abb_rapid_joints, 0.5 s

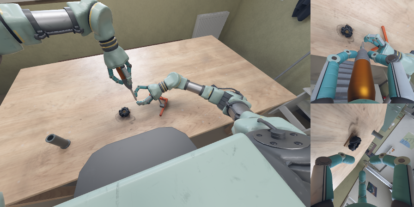R joints 43 42 -56 96 -79 59 95, 475 -49 853, 0 93 -37, 0 37 93, 40, tips 0 -28 133, 24 14 132, -24 14 132. L joints 107 11 -103 82 -90 94 -2, 494 -24 998, -13 -14 -98, 76 -65 -1, 29, tips 0 23 146, 20 -10 145, -20 -10 145. Torso joints 328. Base. Camera 95 -25 1352, 54 -19 -82, -33 -94 0
T_ROB_R: MoveAbsJ [42.9,41.6,-56.3,95.9,-79.1,59.3,95.0], vmax, fine, tool0;
T_ROB_R: g_MoveTo 40.0;
T_ROB_R: Set_thumb [0.0,-28.0,132.8];
T_ROB_R: Set_index [24.1,13.7,132.4];
T_ROB_R: Set_middle [-24.5,14.0,132.4];
T_ROB_L: MoveAbsJ [107.5,11.0,-102.9,82.3,-89.8,93.9,-2.1], vmax, fine, tool0;
T_ROB_L: g_MoveTo 29.1;
T_ROB_L: Set_thumb [0.0,23.0,146.1];
T_ROB_L: Set_index [19.9,-10.1,145.2];
T_ROB_L: Set_middle [-19.8,-10.3,145.3];
Set_torso [328.0];
Set_base [0.0,0.0,0.0];

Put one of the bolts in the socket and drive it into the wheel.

T_ROB_R: MoveAbsJ [42.6,44.9,-55.3,94.2,-76.5,63.3,90.4], vmax, fine, tool0;
T_ROB_R: g_MoveTo 34.6;
T_ROB_R: Set_thumb [0.0,-22.0,132.8];
T_ROB_R: Set_index [20.1,11.7,132.3];
T_ROB_R: Set_middle [-20.5,12.0,132.4];
T_ROB_L: MoveAbsJ [108.9,14.5,-108.0,93.8,-97.7,90.6,6.6], vmax, fine, tool0;
T_ROB_L: g_MoveTo 14.1;
T_ROB_L: Set_thumb [1.0,-3.0,132.2];
T_ROB_L: Set_index [-7.1,11.7,123.3];
T_ROB_L: Set_middle [2.3,5.4,130.4];
Set_base [0.0,0.1,0.0];
